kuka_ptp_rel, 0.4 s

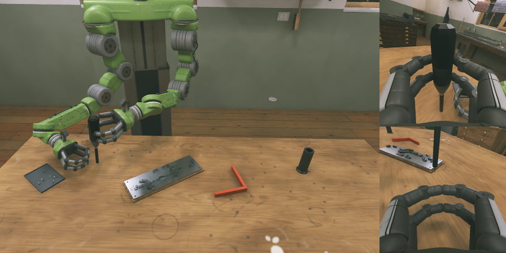R joints 48 -28 74 41 108 -113 25, 498 -309 60, 68 67 -31, 73 -67 14, 0, tips 18 -6 130, 18 4 130, -18 6 131, -18 -6 131. L joints -32 -21 71 58 62 -40 64, 548 -226 237, 52 -85 -7, -82 -53 21, 27, tips 18 21 146, 18 -22 146, -18 -22 146, -18 21 146. Torso joints 602. Base. Camera 1292 -64 717, -81 20 -55, 23 97 1

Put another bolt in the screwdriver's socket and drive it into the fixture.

R: PTP_REL {A1 0.73, A2 1.92, A3 -0.78, A4 6.73, A5 -6.93, A6 -5.51, A7 -17.11}
R: SET_thumb({thumb_x 0.0, thumb_y -1.9, thumb_z 0.1})
R: SET_index({index_x 0.0, index_y 1.9, index_z 0.3})
R: SET_middle({middle_x 0.0, middle_y 1.3, middle_z 0.6})
R: SET_ring({ring_x 0.0, ring_y -2.2, ring_z 0.3})
L: PTP_REL {A1 9.76, A2 -4.93, A3 -0.12, A4 5.67, A5 2.76, A6 -4.89, A7 -5.49}
L: GRIP(12.4)
L: SET_middle({middle_x 0.0, middle_y 0.0, middle_z -1.0})
